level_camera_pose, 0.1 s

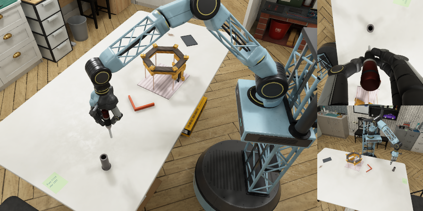R -229 877 730, -1 100 0, -92 -1 40, 17, tips 0 -24 174, 30 11 176, 0 17 178, -30 95 176. Base. Camera 1154, 0 73 68, 100 0 0
R443719433499600500408499540017t500500500i500500500m500500500r500500500 B500500500

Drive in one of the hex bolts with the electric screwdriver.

R448717444500600500409500540002t500519492i500489495m500476489
